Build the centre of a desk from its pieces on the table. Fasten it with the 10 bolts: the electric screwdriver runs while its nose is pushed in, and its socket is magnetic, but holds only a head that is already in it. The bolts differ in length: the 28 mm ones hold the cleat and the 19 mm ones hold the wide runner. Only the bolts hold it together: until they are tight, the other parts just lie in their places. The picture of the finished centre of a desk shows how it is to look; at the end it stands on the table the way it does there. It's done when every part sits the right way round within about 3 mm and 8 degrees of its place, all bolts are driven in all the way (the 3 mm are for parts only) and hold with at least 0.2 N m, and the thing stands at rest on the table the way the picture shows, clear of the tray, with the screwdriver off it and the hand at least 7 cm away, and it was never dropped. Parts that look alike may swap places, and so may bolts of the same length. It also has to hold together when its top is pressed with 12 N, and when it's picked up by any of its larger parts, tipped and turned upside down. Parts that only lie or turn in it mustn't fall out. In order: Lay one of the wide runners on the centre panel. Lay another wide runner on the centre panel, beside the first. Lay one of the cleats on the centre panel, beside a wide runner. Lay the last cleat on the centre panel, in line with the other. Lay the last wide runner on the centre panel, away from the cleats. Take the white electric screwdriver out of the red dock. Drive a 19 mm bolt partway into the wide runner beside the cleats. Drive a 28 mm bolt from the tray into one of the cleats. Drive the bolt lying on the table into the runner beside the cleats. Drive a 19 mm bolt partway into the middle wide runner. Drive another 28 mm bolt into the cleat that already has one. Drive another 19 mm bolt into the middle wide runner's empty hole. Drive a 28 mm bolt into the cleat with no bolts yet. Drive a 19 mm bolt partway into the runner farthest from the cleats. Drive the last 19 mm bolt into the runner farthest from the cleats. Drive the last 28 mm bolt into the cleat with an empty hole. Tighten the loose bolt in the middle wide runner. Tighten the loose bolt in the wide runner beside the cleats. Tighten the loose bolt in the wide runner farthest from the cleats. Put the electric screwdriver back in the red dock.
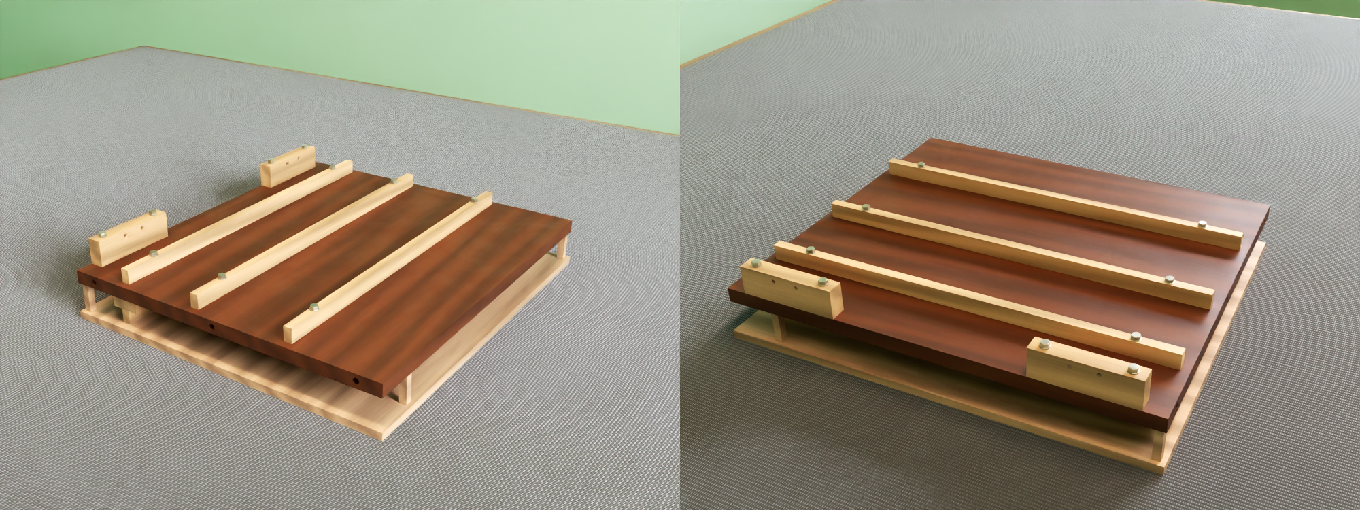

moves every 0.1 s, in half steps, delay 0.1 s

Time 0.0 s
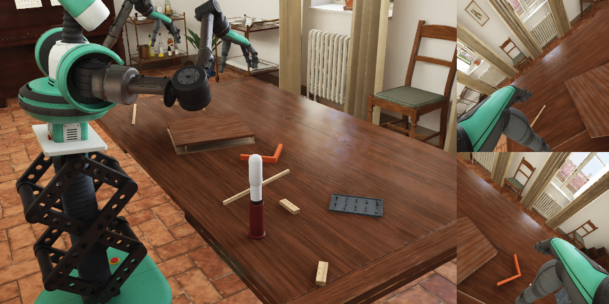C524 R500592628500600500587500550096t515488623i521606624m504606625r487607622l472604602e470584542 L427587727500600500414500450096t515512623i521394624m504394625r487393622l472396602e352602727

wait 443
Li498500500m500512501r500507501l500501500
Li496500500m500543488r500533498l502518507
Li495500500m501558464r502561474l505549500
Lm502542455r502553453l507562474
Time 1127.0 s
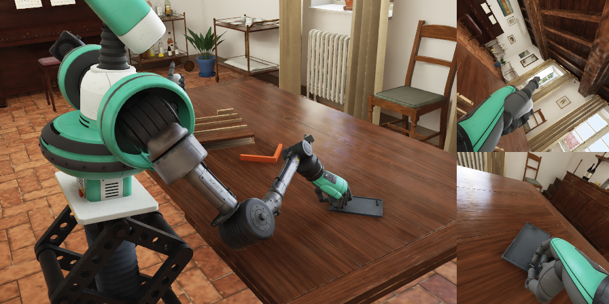C524 R567675536505597524596502472003t518534606i518560608m506544574r490540566l478539560e502636455 L456609665591475534537510408000t569406579i521466576m505472565r489473561l473469567e363570622

L503494499
hold
hold
L501498498
L501500498
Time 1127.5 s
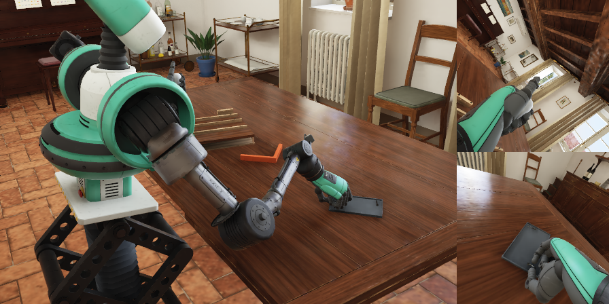C524 R567675536505597524596502472003t518534606i518560608m506544574r490540566l478539560e502636455 L457608665591475534537510408000t569406579i521466576m505472565r489473561l473469567e363570622

L501502498
L500502500l500499496
L500502500
hold
hold
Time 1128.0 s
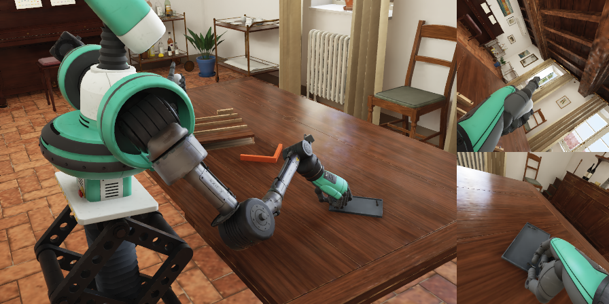C524 R567675536505597524596502472003t518534606i518560608m506544574r490540566l478539560e502636455 L457609665591476534537510408000t569406579i521466576m505472565r489473561l473469567e363571623

hold
hold
L500500500
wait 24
L500496500
L498490499
L497490501
L499492502
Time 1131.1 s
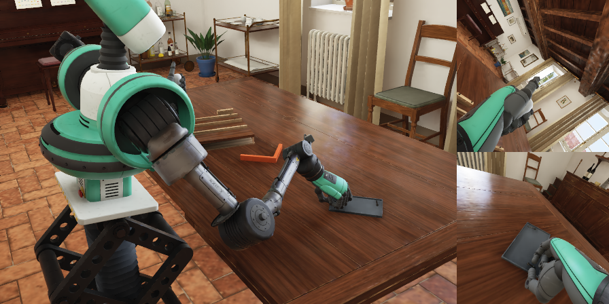C524 R567675536505597524596502472003t518534606i518560608m506544574r490540566l478539560e502636455 L457609665591476534537510408000t569406579i521466576m505472565r489473561l473469567e363570622

hold
L501498498
L499500497
L498502499
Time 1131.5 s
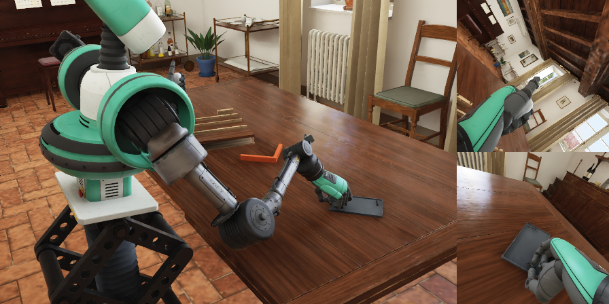C524 R567675536505597524596502472003t518534606i518560608m506544574r490540566l478539560e502636455 L457608665591475534537510408000t569406579i521466576m505472565r489473561l473469567e363570622

hold
L500500500
hold
hold
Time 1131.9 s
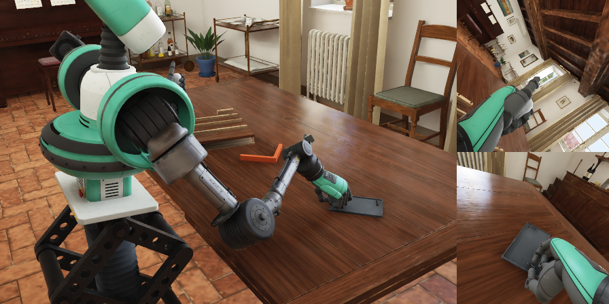C524 R567675536505597524596502472003t518534606i518560608m506544574r490540566l478539560e502636455 L457609665591475534537510408000t569406579i521466576m505472565r489473561l473469567e363570622

hold
hold
hold
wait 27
L500500500
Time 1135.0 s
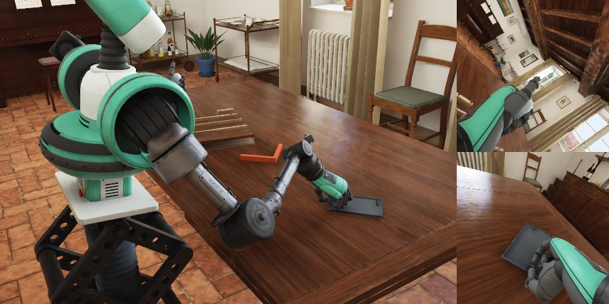C524 R567675536505597524596502472003t518534606i518560608m506544574r490540566l478539560e502636455 L457609665591475534537510408000t569406579i521466576m505472565r489473561l473469567e363570622

hold
hold
L498500499
hold
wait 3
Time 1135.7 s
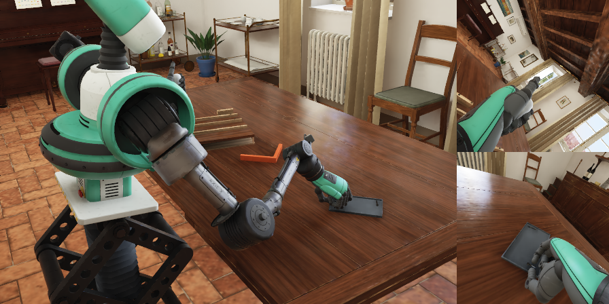C524 R567675536505597524596502472003t518534606i518560608m506544574r490540566l478539560e502636455 L457609665591476534537510408000t569406579i521466576m505472565r489473561l473469567e363571622

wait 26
L500498500
L498494499
L499492497
hold
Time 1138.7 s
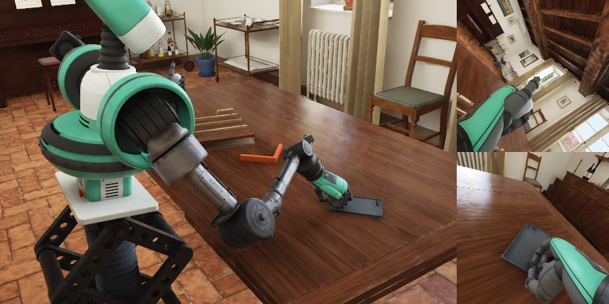C524 R567675536505597524596502472003t518534606i518560608m506544574r490540566l478539560e502636455 L457609666591476534537510408000t569406579i521466576m505472565r489473561l473469567e363570622

hold
L501498498
L503500499
hold
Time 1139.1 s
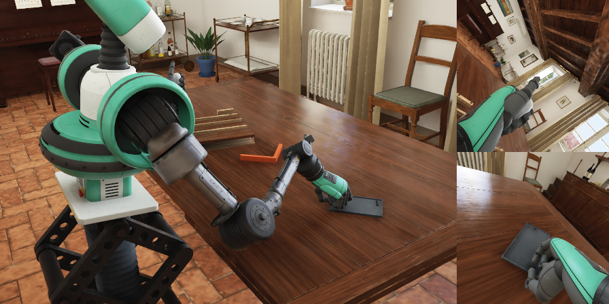C524 R567675536505597524596502472003t518534606i518560608m506544574r490540566l478539560e502636455 L457608665591475534537510408000t569406579i521466576m505472565r489473561l473469567e362570622

L501500498
L500500500
L500500500
hold
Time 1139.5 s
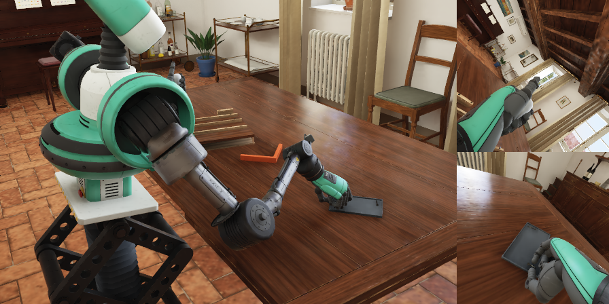C524 R567675536505597524596502472003t518534606i518560608m506544574r490540566l478539560e502636455 L457609665591475534537510408000t569406579i521466576m505472565r489473561l473469567e363571622

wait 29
L501502498
L501506498
L500510500
L500512500499500502500
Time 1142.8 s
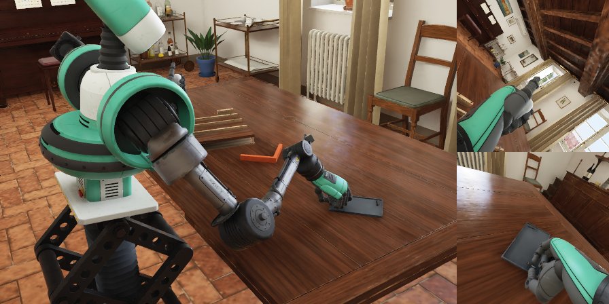C524 R567675536505597524596502472003t518534606i518560608m506544574r490540566l478539560e502636455 L457609665591475534537510408000t569406579i521466576m505472565r489473561l473469567e363571623

hold
L498510499
hold
hold
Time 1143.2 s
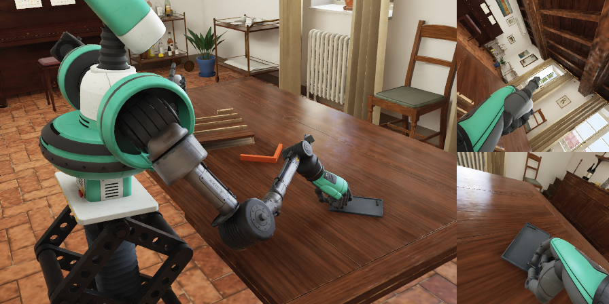C524 R567675536505597524596502472003t518534606i518560608m506544574r490540566l478539560e502636455 L457610665591476534537511408000t569406579i521466576m505472565r489473561l474469567e363572623

L497510501
hold
L498512499
hold
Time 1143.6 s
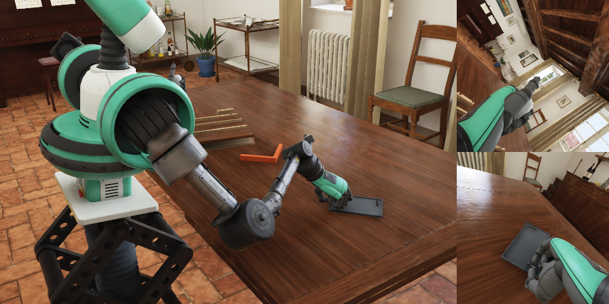C524 R567675536505597524596502472003t518534606i518560608m506544574r490540566l478539560e502636455 L457610665591476534537510408000t569406579i521466576m505472565r489473561l474469567e363572623

hold
hold
hold
L497512501
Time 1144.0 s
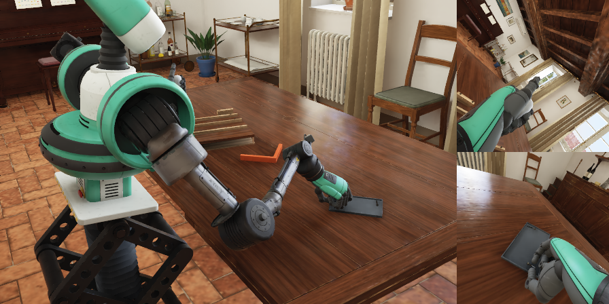C524 R567675536505597524596502472003t518534606i518560608m506544574r490540566l478539560e502636455 L457610665591476534537511408000t569406579i521466576m505472565r489473561l474469567e363572623

hold
hold
hold
hold
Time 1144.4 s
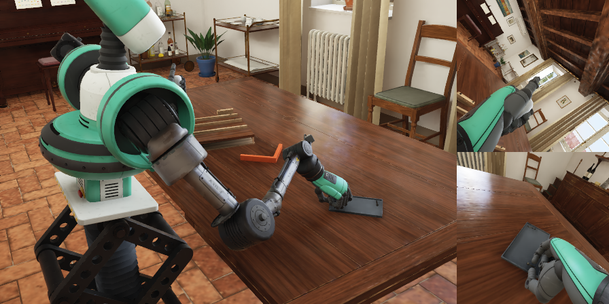C524 R567675536505597524596502472003t518534606i518560608m506544574r490540566l478539560e502636455 L457611665591476534537510408000t569406579i521466576m505472565r489473561l474469567e363572623

hold
hold
L498512499
hold
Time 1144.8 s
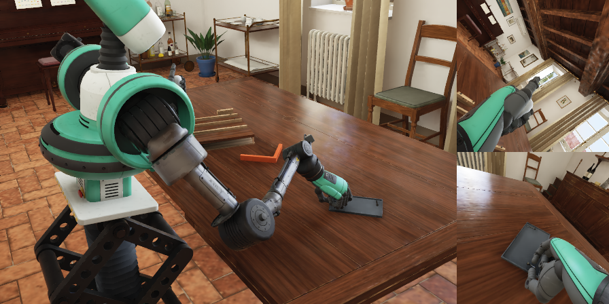C524 R567675536505597524596502472003t518534606i518560608m506544574r490540566l478539560e502636455 L457611665591476534537510408000t569406579i521466576m505472565r489473561l474469567e363572623

hold
hold
hold
hold
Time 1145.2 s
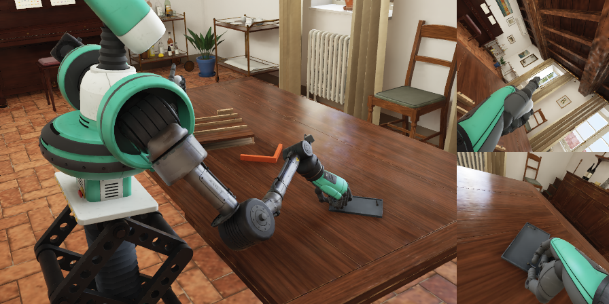C524 R567675536505597524596502472003t518534606i518560608m506544574r490540566l478539560e502636455 L457611665591476534537511408000t569406579i521466576m505472565r489473561l474469567e363572623

hold
hold
hold
hold
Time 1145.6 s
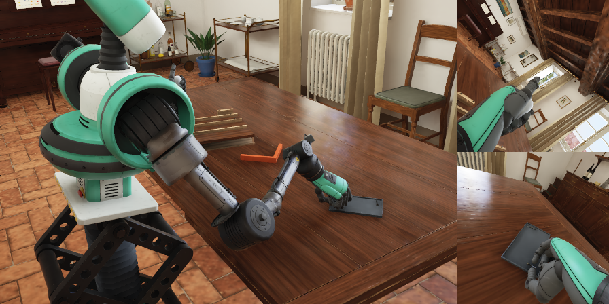C524 R567675536505597524596502472003t518534606i518560608m506544574r490540566l478539560e502636455 L457611665591476534537511408000t569406579i521466576m505472565r489473561l474469567e363573623

L498502499
L496492499
L496482499
L498474499
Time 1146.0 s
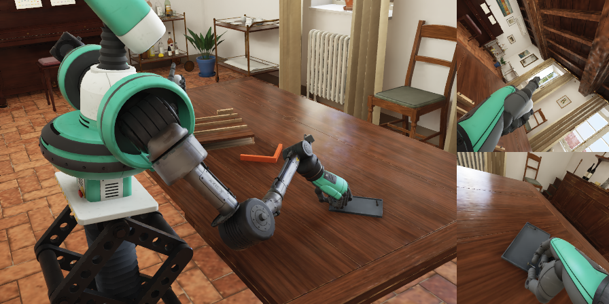C524 R567675536505597524596502472003t518534606i518560608m506544574r490540566l478539560e502636455 L457610665591476534537510408000t569406579i521466576m505472565r489473561l473469567e363571623

R498498499 L498468499
L499472497
L500480500
L502486501
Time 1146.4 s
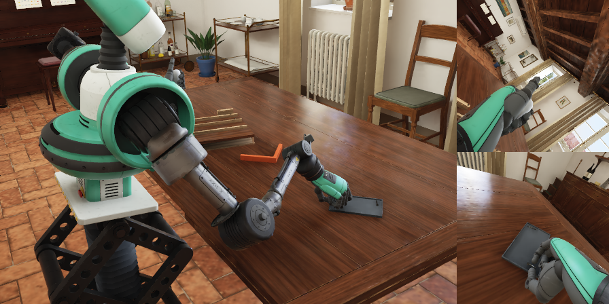C524 R567675536505597524596502472003t518534606i518560608m506544574r490540566l478539560e502636455 L457604665591476534537510408000t569406579i521466576m505472565r489473561l474469567e362567621

hold
hold
hold
hold
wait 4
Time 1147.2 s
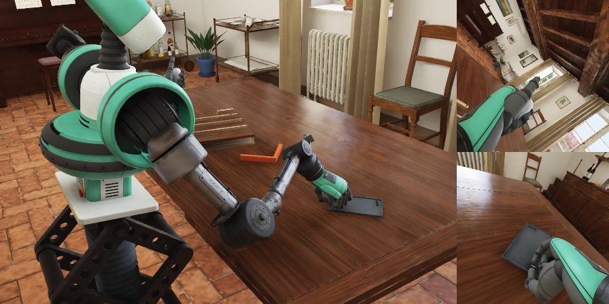C524 R567675537505597524596502472003t518534606i518560608m506544574r490540566l478539560e502636455 L457603665591476534537510408000t569406579i521466576m505472565r489473561l474469567e362566621

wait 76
R503500499500496500500
R507500498500492500500
R508502496500492500500
R508504496500492500500
R506508496
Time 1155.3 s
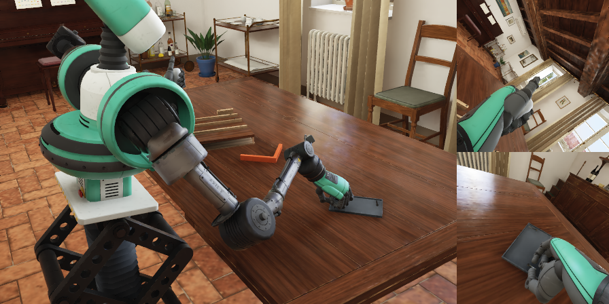C524 R568675536504597524597502476003t518534606i518560608m506544574r490540566l478539560e502636455 L457603665591476534537510408000t569406579i521466576m505472565r489473561l474469567e362566621

R503508499
R500508500
R500506500
R501506498
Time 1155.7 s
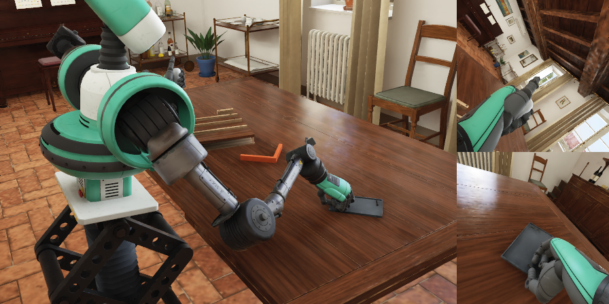C524 R569677536503597524598502478002t518534606i518560608m506544574r490540566l478539560e502636454 L457603665591476534537510408000t569406579i521466576m505472565r489473561l474469567e362566621

R500500500
hold
hold
hold
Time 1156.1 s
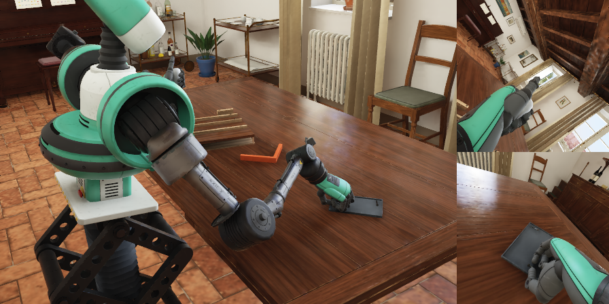C524 R569677536503597524598502478002t518535606i518560608m506544574r490540566l478539560e502636454 L457603665591476534537510408000t569406579i521466576m505472565r489473561l474469567e362566621

Rt500500501
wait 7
Rt499499501
hold
R503502499500508500500
R505502498500518500500
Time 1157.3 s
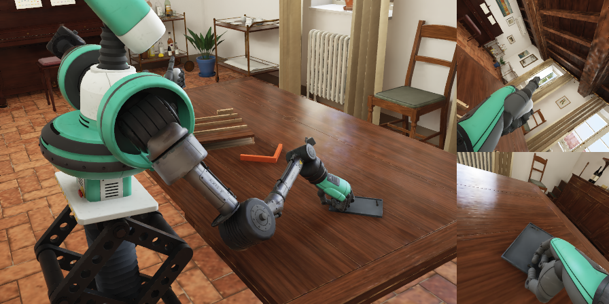C524 R569677536503597524597503476003t517534607i518560608m506544574r490540566l478539560e502636455 L457603665591476534537510408000t569406579i521466576m505472565r489473561l474469567e362566621

R506502496500526500500t500499500
R508502496500530500500
R508500496500530500500
R506498496500528500500
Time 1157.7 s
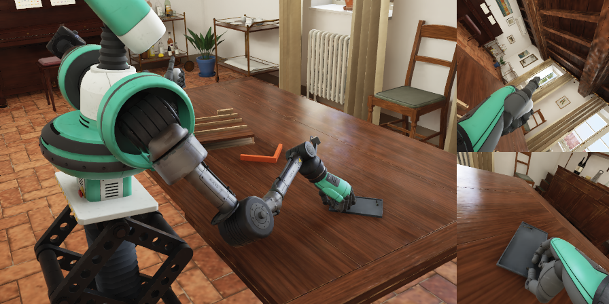C524 R570677536507597523591503459003t517534607i518560608m506544574r490540566l478539560e502637459 L457603665591476534537510408000t569406579i521466576m505472565r489473561l474469567e362566621

R506500496500528500500t500501500
R506500496498528499500
R503500497498520499500
hold
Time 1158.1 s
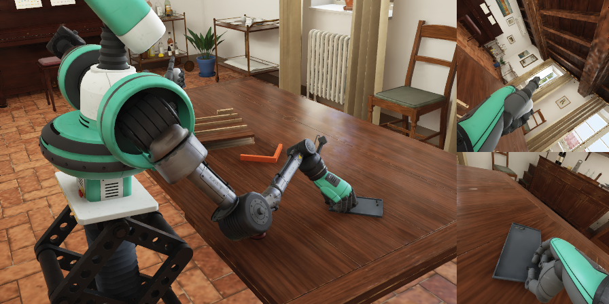C524 R571677535512597521581503442003t517534607i518560608m506544574r490540566l478539560e501637465 L457603665591476534537510408000t569406579i521466576m505472565r489473561l474469567e362566621

R501500498500502500500
hold
Re472520518
R498500499
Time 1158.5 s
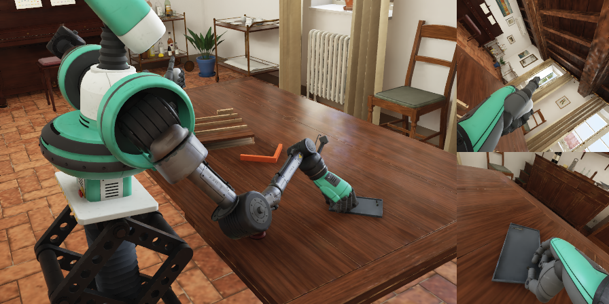C524 R572677534512597521580503440002t517534607i518560608m506544574r490540566l478539560e501637466 L457603665591476534537510408000t569406579i521466576m505472565r489473561l474469567e362566621

hold
hold
R501500498
hold
hold
